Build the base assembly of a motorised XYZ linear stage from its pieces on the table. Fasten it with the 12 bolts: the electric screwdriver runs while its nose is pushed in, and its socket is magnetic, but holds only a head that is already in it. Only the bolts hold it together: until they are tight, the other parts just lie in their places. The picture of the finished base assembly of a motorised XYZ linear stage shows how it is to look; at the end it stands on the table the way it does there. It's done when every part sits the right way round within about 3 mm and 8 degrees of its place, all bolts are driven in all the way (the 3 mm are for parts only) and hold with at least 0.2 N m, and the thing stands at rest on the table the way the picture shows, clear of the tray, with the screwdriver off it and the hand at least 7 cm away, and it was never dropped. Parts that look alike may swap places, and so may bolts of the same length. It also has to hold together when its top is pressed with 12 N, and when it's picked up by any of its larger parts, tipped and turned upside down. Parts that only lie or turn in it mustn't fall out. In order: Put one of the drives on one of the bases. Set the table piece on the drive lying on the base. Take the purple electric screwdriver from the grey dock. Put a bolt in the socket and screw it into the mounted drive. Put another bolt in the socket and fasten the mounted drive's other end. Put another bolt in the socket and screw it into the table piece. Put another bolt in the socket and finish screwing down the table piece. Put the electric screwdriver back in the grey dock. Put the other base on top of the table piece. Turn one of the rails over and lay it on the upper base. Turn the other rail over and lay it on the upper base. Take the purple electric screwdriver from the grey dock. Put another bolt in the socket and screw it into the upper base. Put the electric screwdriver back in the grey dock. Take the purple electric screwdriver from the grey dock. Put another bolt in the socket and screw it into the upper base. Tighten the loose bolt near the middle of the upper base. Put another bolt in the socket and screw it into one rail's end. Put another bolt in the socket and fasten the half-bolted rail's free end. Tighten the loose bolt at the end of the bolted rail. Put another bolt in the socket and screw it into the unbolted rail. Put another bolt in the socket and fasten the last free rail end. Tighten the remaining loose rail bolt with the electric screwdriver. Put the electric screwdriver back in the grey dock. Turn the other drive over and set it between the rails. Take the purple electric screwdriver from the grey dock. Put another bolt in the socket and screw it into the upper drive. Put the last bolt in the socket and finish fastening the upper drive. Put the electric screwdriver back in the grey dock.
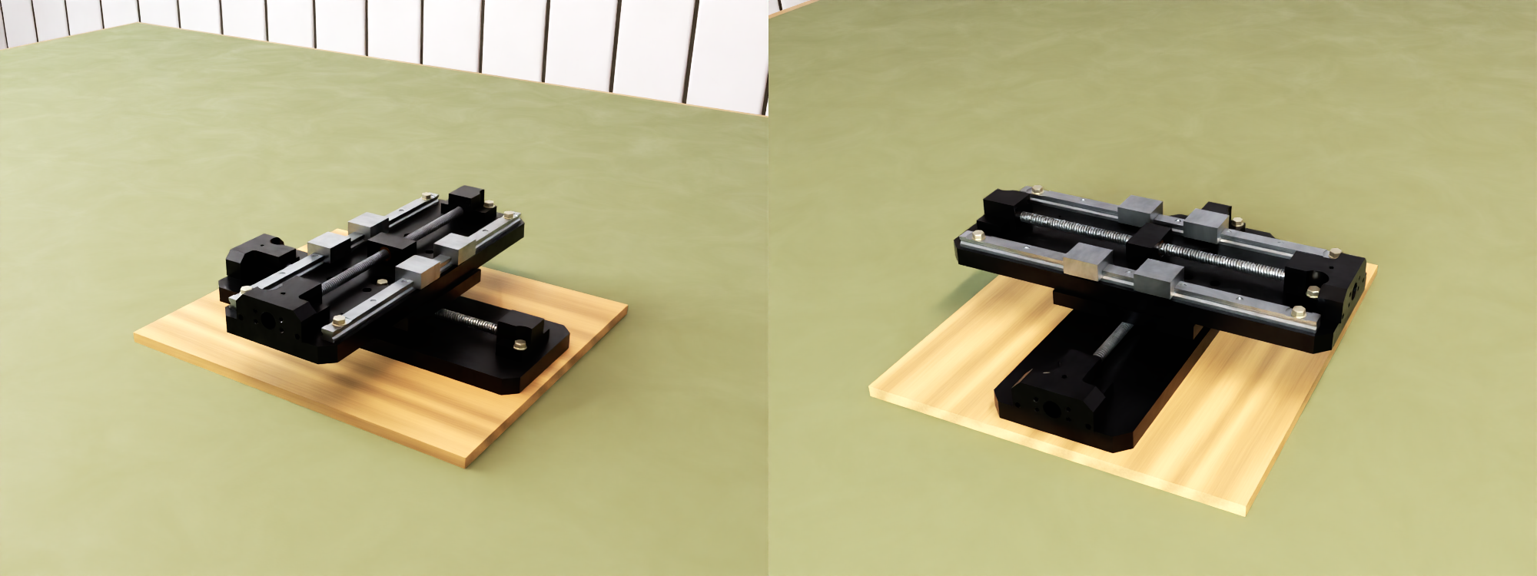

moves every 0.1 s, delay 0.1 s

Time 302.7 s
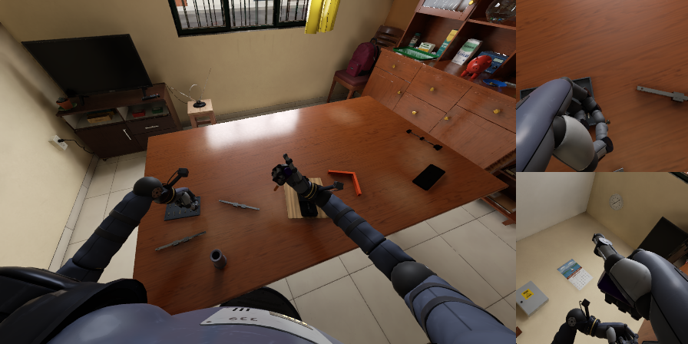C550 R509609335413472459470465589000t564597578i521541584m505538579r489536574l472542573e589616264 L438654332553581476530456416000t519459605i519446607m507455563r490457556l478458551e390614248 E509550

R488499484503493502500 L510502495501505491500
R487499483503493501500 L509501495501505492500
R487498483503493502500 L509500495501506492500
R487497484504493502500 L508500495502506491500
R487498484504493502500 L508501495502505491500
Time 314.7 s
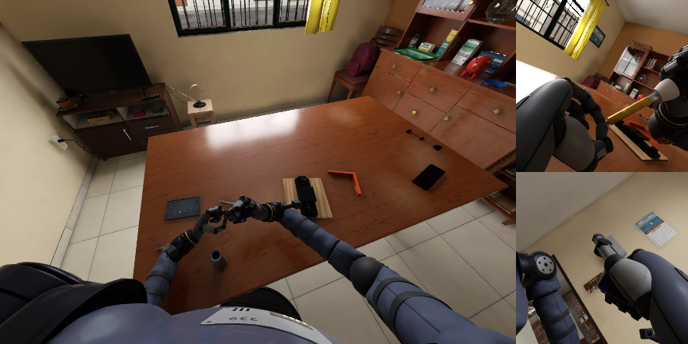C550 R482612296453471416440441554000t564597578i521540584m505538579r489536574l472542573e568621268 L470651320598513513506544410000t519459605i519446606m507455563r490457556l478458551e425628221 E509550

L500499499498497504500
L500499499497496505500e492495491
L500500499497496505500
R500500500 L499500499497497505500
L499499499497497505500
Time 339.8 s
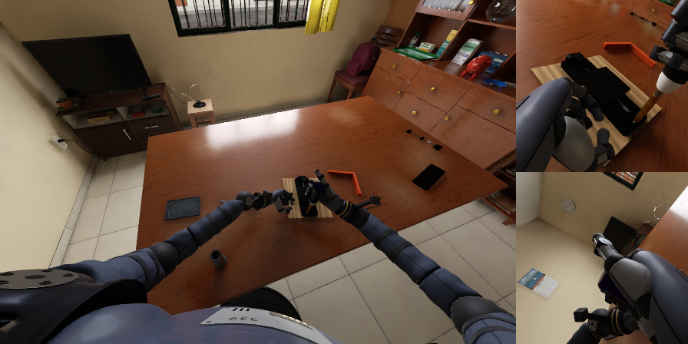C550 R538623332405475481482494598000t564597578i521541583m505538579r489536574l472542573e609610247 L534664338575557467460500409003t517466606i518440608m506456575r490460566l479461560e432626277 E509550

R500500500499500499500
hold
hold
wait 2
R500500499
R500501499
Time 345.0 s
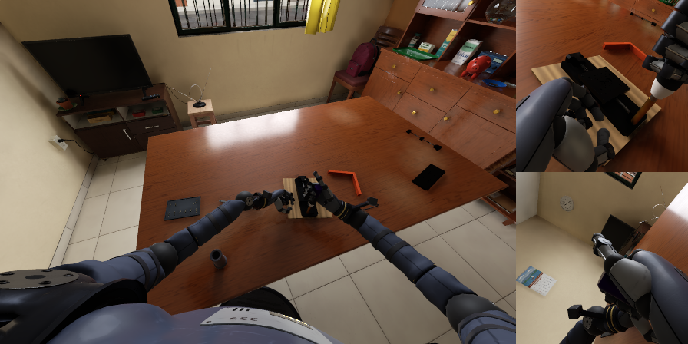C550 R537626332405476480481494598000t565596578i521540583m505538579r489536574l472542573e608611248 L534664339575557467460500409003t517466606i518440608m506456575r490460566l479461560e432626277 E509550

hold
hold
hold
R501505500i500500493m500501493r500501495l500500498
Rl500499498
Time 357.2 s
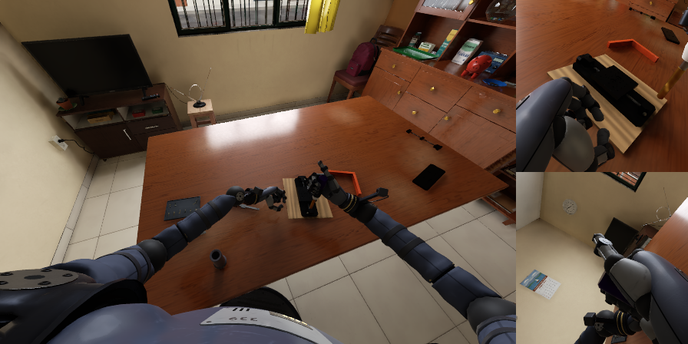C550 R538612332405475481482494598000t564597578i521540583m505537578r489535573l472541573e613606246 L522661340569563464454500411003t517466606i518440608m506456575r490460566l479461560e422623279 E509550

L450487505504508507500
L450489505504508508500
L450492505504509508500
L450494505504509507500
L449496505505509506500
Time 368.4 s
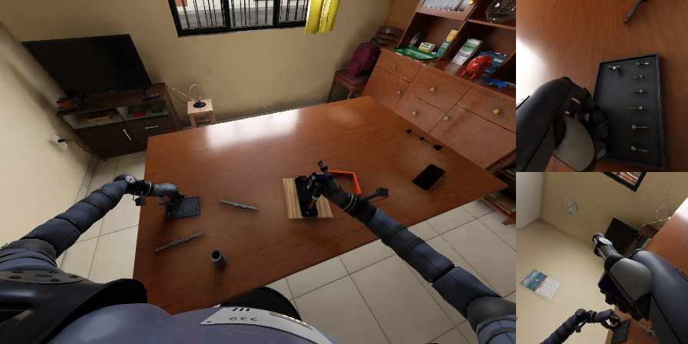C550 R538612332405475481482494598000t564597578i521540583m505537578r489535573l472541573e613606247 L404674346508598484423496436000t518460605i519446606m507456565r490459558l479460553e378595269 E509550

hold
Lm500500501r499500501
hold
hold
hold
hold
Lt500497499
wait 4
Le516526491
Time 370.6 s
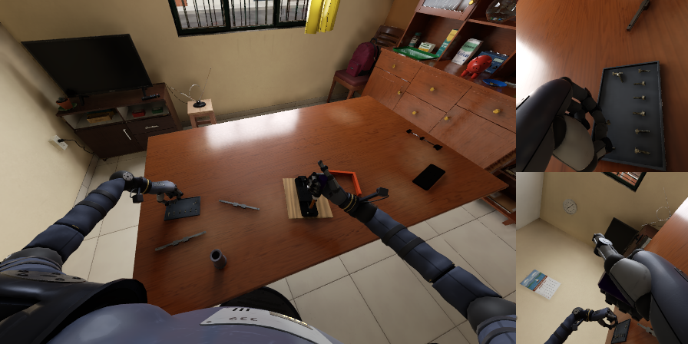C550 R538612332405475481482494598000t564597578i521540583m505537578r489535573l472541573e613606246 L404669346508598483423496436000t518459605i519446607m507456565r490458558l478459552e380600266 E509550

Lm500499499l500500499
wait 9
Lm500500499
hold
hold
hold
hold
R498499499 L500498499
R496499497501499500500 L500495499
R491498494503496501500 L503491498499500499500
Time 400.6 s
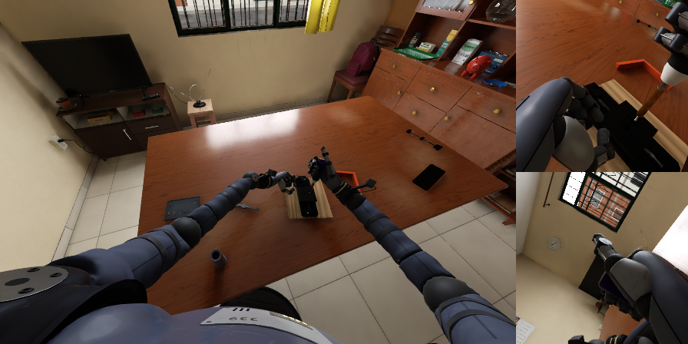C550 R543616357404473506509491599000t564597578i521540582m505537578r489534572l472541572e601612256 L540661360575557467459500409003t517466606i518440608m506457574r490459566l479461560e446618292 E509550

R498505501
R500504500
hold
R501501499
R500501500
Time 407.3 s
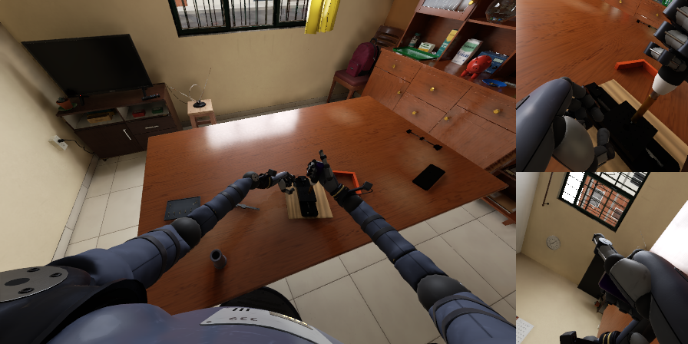C550 R542621357404473506509490599000t564597578i521540582m505537578r489534572l472541572e599613257 L540661360575557467459500409003t517466606i518440608m506457574r490459566l479461560e447618292 E509550

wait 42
R500501499
hold
hold
R500501499
hold
R500501498
hold
hold
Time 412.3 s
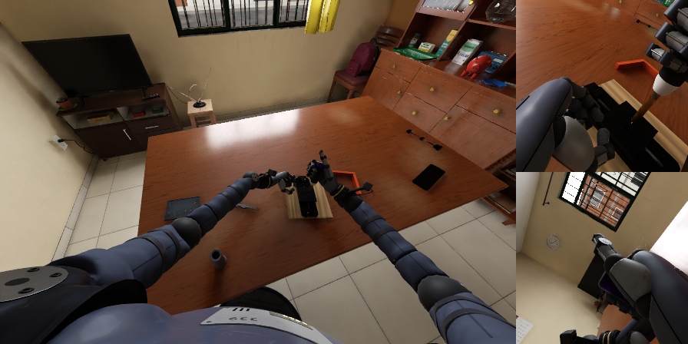C550 R542621357404474506509490599000t565596578i521539582m505537578r489534572l472541572e600614257 L540661360575557467459500409003t517466606i518440608m506457574r490459566l479461560e447618292 E509550

hold
R500501499
hold
hold
hold
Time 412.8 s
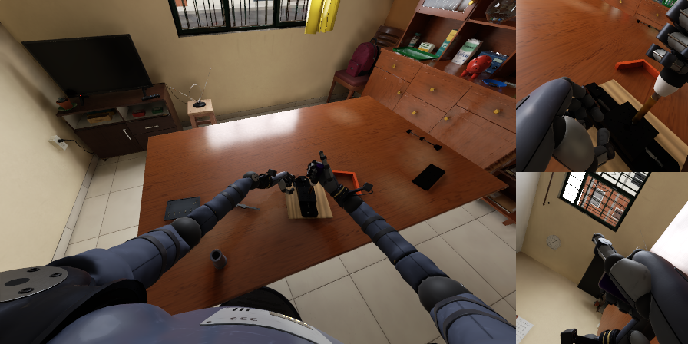C550 R542621356404474506509490599000t565596578i521539582m505537578r489534572l472541572e600614256 L540661360575557467459500409003t517466606i518440608m506457574r490459566l479461560e447618292 E509550

hold
hold
hold
hold
hold
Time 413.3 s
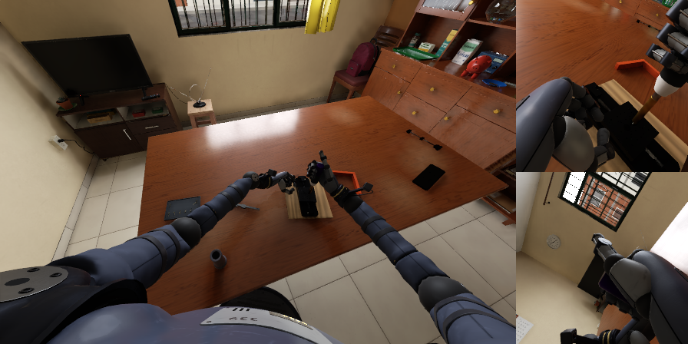C550 R542621356404474506509490599000t565596578i521539582m505537578r489534572l472541572e600614257 L540661360575557467459500409003t517466606i518440608m506457574r490459566l479461560e447618292 E509550

hold
hold
hold
hold
hold
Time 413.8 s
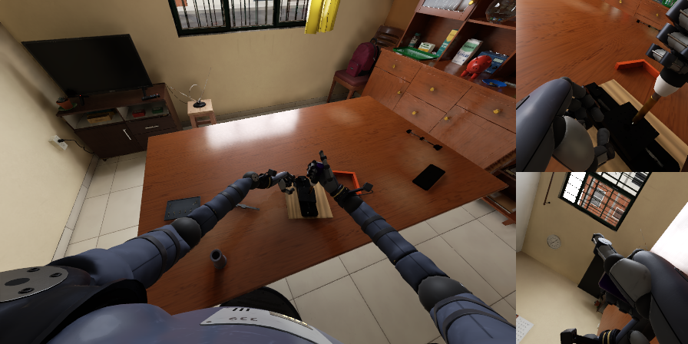C550 R542621356404474506509490599000t565596578i521539582m505537578r489534572l472541572e600614257 L540661360575557467459500409003t517466606i518440608m506457574r490459566l479461560e447618292 E509550

hold
Ri501500494
hold
hold
hold
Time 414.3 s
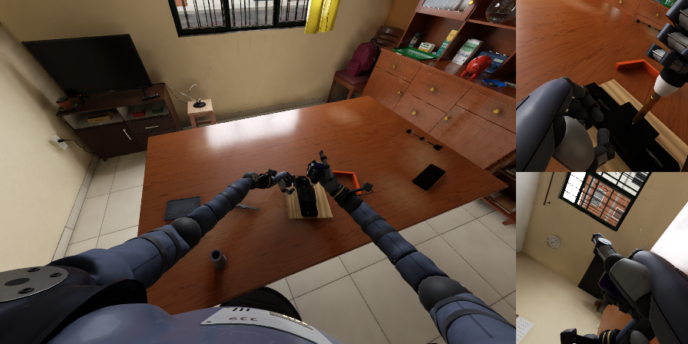C550 R542621356404474506509489599000t565596578i522539582m505537577r489534572l472541572e600614257 L540661360575557467459500409003t517466606i518440608m506457574r490459566l479461560e447618292 E509550

Ri500500493
hold
hold
hold
Ri500500494
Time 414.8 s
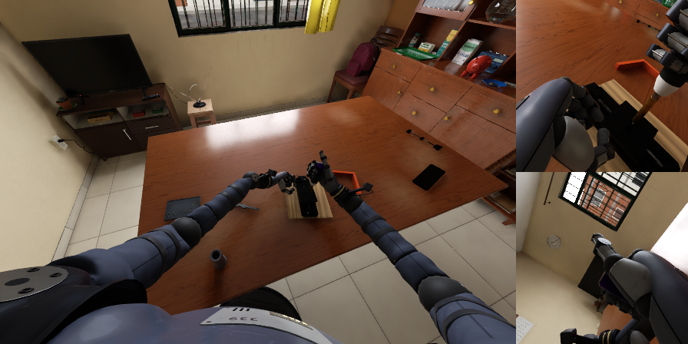C550 R542621356404474505508489599000t565596578i521539581m505537577r489534572l472541572e600614257 L540661360575557467459500409003t517466606i518440608m506457574r490459566l479461560e447618292 E509550

hold
hold
hold
hold
Rl500499498
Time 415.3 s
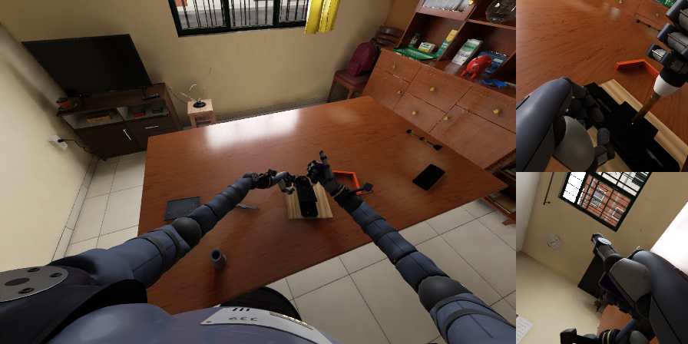C550 R542621356404474506509489599000t566596578i521539581m505537577r489534572l472541572e600613257 L540661360575557467459500409003t517466606i518440608m506457574r490459566l479461560e447618292 E509550

hold
hold
Ri501500494
hold
hold
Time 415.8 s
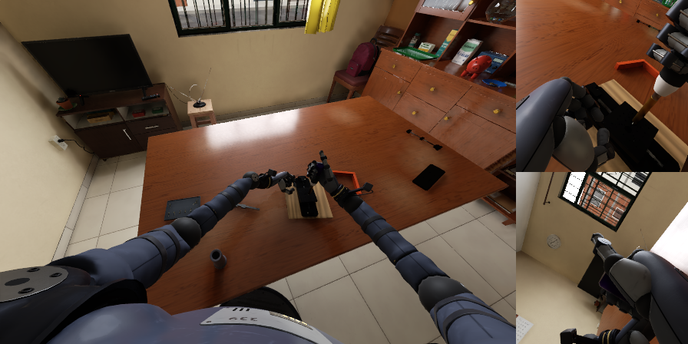C550 R542621356404474506509489599000t566596578i521538581m505537577r489534572l472541572e600613257 L540661360575557467459500409003t517466606i518440608m506457574r490459566l479461560e447618292 E509550

Ri500500494
hold
hold
Ri500500494
hold
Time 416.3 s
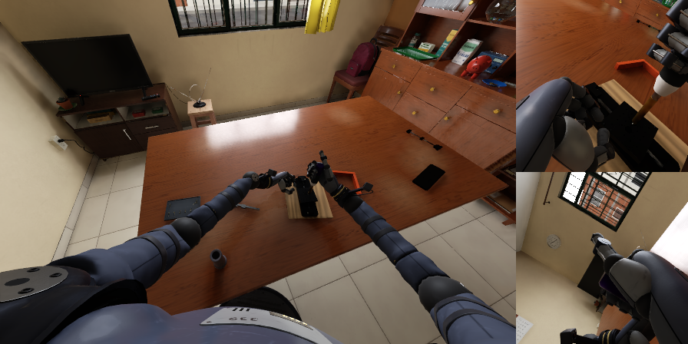C550 R542621356403474506509489599000t566596578i521538580m505537577r489534572l472541572e600613257 L540661360575557467459500409003t517466606i518440608m506457574r490459566l479461560e447618292 E509550

hold
hold
Ri500500494
hold
R499501501l500500497
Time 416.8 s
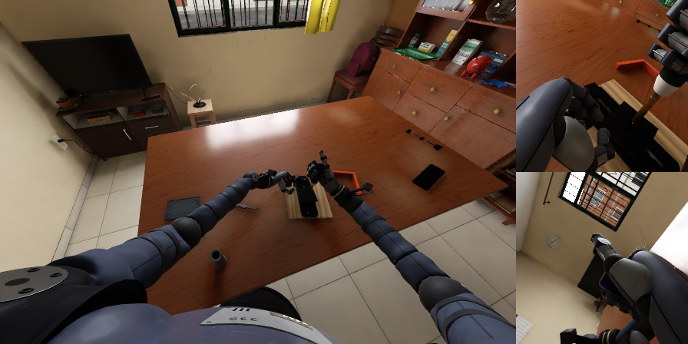C550 R542621356403474506509489599000t566596578i521537580m505537577r489534572l472541572e600613257 L540661360575557467459500409003t518466606i518440608m506457574r490459566l479461560e447618292 E509550

R498501502i501500494
R498501502m501501493
R498500502r500501495
Ri500500494
hold
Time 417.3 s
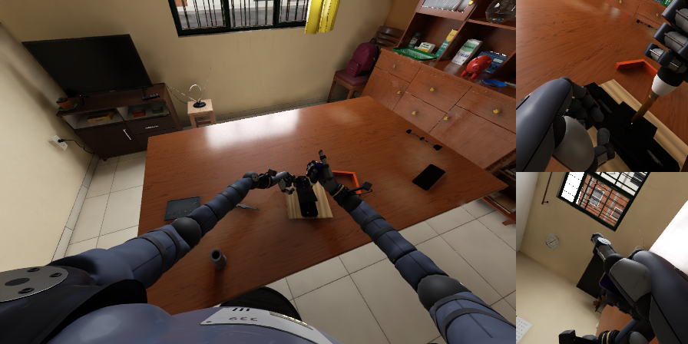C550 R542621357403475506509490599000t566596578i522537579m505537577r489534572l472540572e600613257 L540661360575557467459500409003t517466606i518440608m506457574r490459566l479461560e447618292 E509550

R501500500r500501495
R503501501
R503501502
R503501502
hold
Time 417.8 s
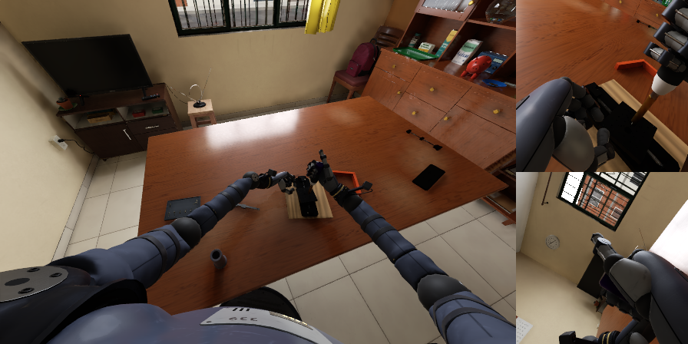C550 R542621358404474506509491599000t566596578i521537579m505536576r489534571l472540572e600613258 L540661360575557467459500409003t517466606i518440608m506457574r490459566l479461560e447618292 E509550

R501501501
R499501501
R498501501
R497501501l500500498
Rr499501495
hold
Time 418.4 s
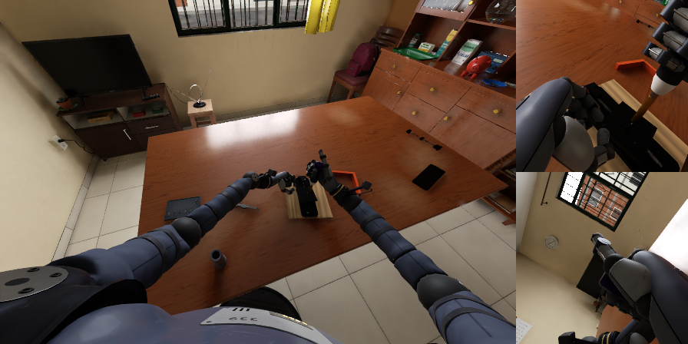C550 R542621358404474507509491599000t566596578i521537579m505536576r489533571l472540572e599613258 L540661360575557467459500409003t517466606i518440608m506457574r490459566l479461560e447618292 E509550

R500500502
R501500502
Rr500501494
R501501501
hold
hold
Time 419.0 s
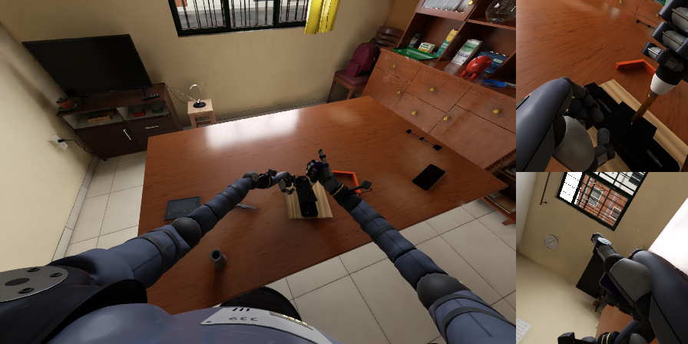C550 R542621358404474507509491599000t566596578i521537579m505536576r489533571l472540572e599613258 L540661361575557467459500409003t517466606i518440608m506457574r490459566l479461560e447618292 E509550

hold
hold
hold
hold
hold
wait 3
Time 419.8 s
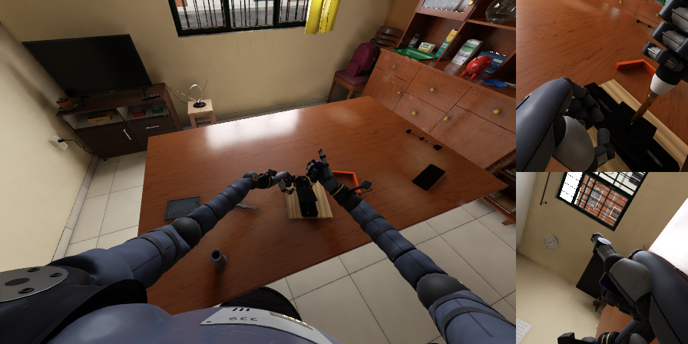C550 R542621358404474507509491599000t566596578i521537579m505536576r489533571l472540572e599613258 L540661360575557467459500409003t518466606i518440608m506457574r490459566l479461560e447618292 E509550

hold
hold
hold
hold
hold
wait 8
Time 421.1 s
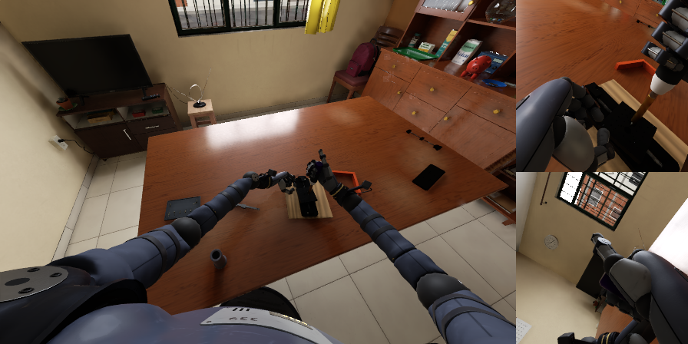C550 R542621358404474507509491599000t566596578i521537579m505536576r489533571l472540572e599613258 L540661360575557467459500409003t517466606i518440608m506457574r490459566l479461560e447618292 E509550

hold
hold
hold
hold
hold
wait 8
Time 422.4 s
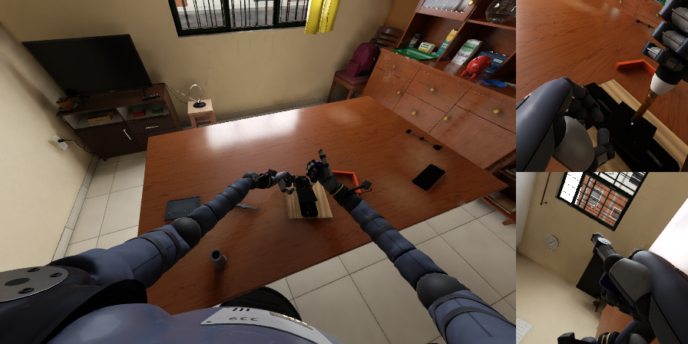C550 R542621358404474506509491599000t566596578i521537579m505536576r489533570l472540572e599613258 L540661360575557467459500409003t518466606i518440608m506457574r490459566l479461560e447618292 E509550

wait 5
R500501499
R500502498
R500503498
R500504498
R500505499i500500494
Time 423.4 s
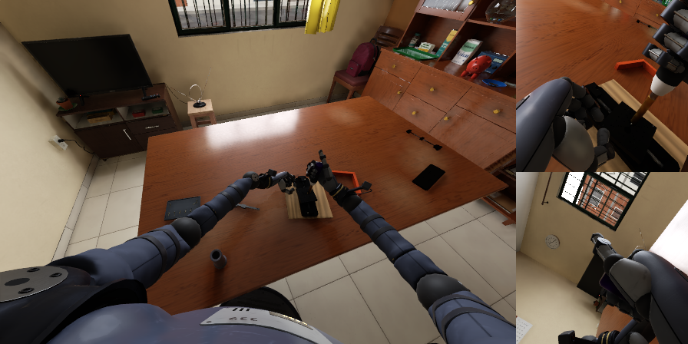C550 R542621358404474506509490599000t566596578i521537579m505536576r489533570l472540572e599613258 L540661360575557467459500409003t517466606i518440608m506457574r490459566l479461560e447618292 E509550

R500505500
R500505500
hold
Rm500501493
hold
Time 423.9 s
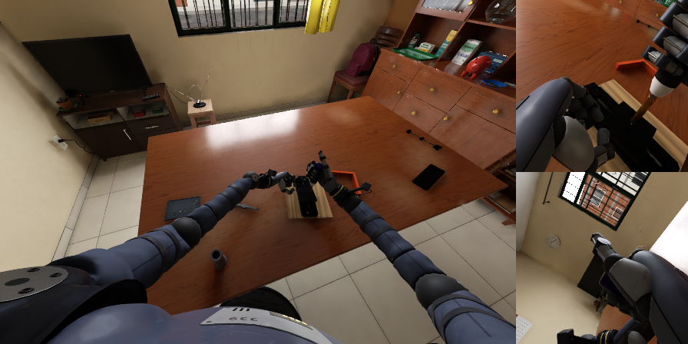C550 R542622358403474506508490599000t566595578i521536578m505536576r489533570l472540572e599614258 L540661361575557467459500409003t517466606i518440608m506457574r490459566l479461560e447618293 E509550

R500505500
hold
hold
R501505501
hold
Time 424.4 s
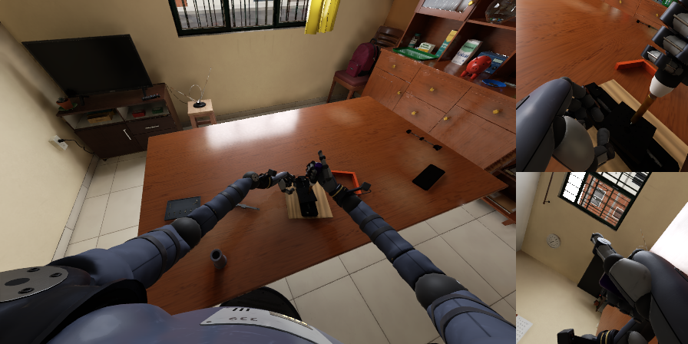C550 R541622358403475505508489599000t566595578i521536578m505535575r489532570l472540572e599614258 L540661361575557467459500409003t517466606i518440608m506457574r490459566l479461560e447618293 E509550

R501505500r500501495
R500502500500499500500i500500494m500501494r500501495l500499497
R499496501500499501500m500501494r500501495
hold
Rm500501494r500501495
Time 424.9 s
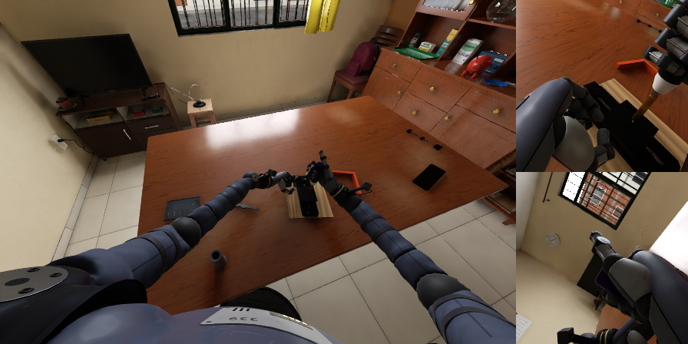C550 R542622357403475505508490599000t568595577i521536578m505534573r489532568l472540572e599613257 L540661360575557467459500409003t517466606i518440608m506457574r490459566l479461560e447618292 E509550

Rm500501494
hold
Rm500501494r500502495
hold
hold
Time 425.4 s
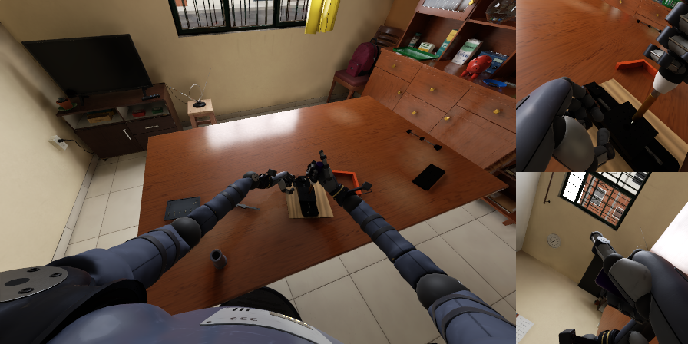C550 R542621357403474505508490599000t568595577i521536578m505534572r489531568l472540572e599613258 L540661360575557467459500409003t517466606i518440608m506457574r490459566l479461560e447618292 E509550

Rm500501494
hold
hold
hold
hold
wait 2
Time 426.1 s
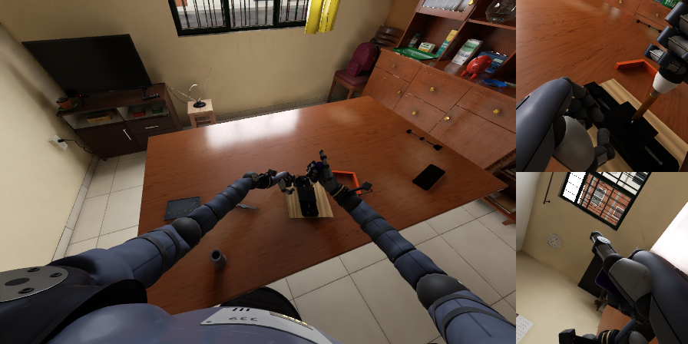C550 R542621357403474505508490599000t568595577i521536578m505533572r489531567l472540572e599613258 L540661360575557467459500409003t517466606i518440608m506457574r490459566l479461560e447618292 E509550

hold
hold
hold
hold
hold
hold
hold
hold
hold
hold
hold
hold
hold
hold
hold
hold
hold
hold
hold
hold
hold
hold
hold
hold
hold
hold
hold
hold
hold
hold
hold
hold
hold
hold
hold
hold
hold
hold
hold
hold
Rm500502494
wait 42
Rr500502495
hold
hold
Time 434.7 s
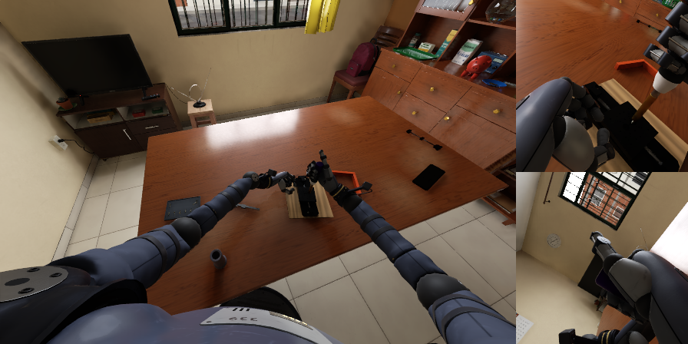C550 R542621357403474505508489599000t568595577i521536578m505533572r489531567l472540572e599613258 L540661360575557467459500409003t517466606i518440608m506457574r490459566l479461560e447618292 E509550

hold
hold
hold
hold
hold
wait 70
